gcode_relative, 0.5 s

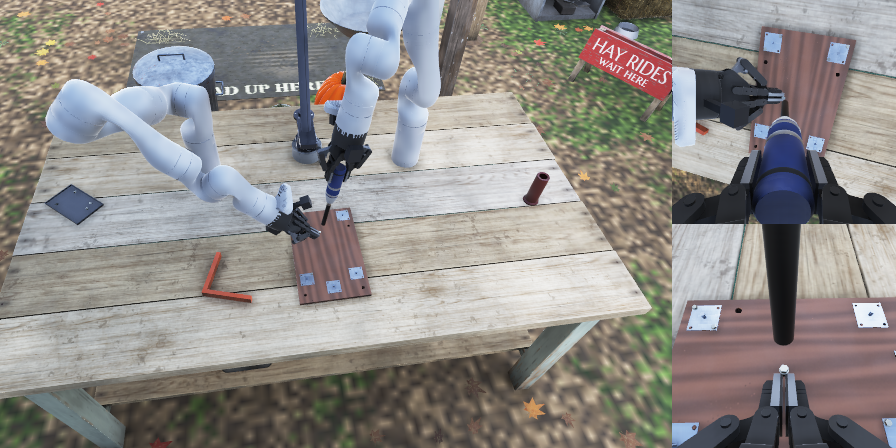R 393 -31 831, 0 71 -71, 100 0 0, 2. L 390 37 1052, 2 -18 -98, -18 97 -19, 34. Camera 1171 -114 1844, -61 12 -78, 15 99 3

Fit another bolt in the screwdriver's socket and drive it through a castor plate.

T1 G91 G1 X0.0 Y0.0 Z0.0 A0.0 B0.0 C0.0 S0.0
T2 G91 G1 X-0.6 Y-6.4 Z-18.0 A0.0 B0.0 C0.0 S0.5
